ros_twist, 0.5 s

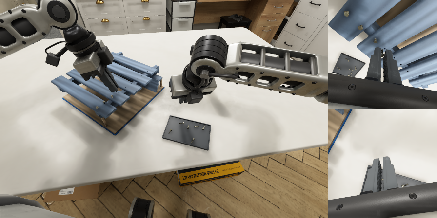R 450 14 79, 36 16 -92, 38 -92 -1, 6. L 420 235 123, 7 -25 -96, 97 26 0, 6. Base. Head 11 49. Camera 117 15 405, 65 13 -75, 19 -98 0

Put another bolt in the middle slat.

right_twist: {linear: {x: -0.019, y: -0.007, z: -0.009}, angular: {x: -0.06, y: 0.29, z: -0.65}}
right_gripper: {position: 0.008}
left_twist: {linear: {x: 0.000, y: 0.000, z: 0.000}, angular: {x: 0.00, y: 0.00, z: 0.00}}
left_gripper: {position: 0.000}
cmd_vel: {linear: {x: 0.000, y: 0.000}, angular: {z: 0.000}}
head: {pan: 0.00, tilt: 0.00}
